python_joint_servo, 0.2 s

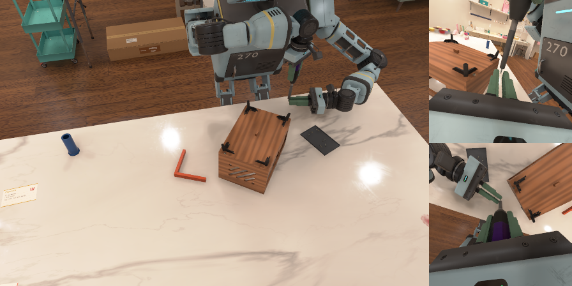R joints 144 6 -88 101 -63 89 61, 363 53 327, 0 1 -100, 56 -83 -1, 29. L joints 66 52 -57 116 143 -52 97, 367 69 197, -27 -96 -7, -96 27 0, 8. Torso joints 401. Base. Camera 1256 -431 1082, -63 13 -76, 20 98 -1
right.servo_j([2.508, 0.108, -1.534, 1.760, -1.103, 1.558, 1.064])
right.gripper.move(0.029)
left.servo_j([1.159, 0.916, -0.991, 2.018, 2.490, -0.912, 1.695])
left.gripper.move(0.008)
torso.move(0.401)
base.move(0.000, 0.000, 0.000)

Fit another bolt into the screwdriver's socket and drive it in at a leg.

right.servo_j([2.516, 0.115, -1.526, 1.751, -1.094, 1.571, 1.054])
right.gripper.move(0.000)
left.servo_j([1.155, 0.930, -0.967, 2.001, 2.481, -0.952, 1.636])
left.gripper.move(0.009)
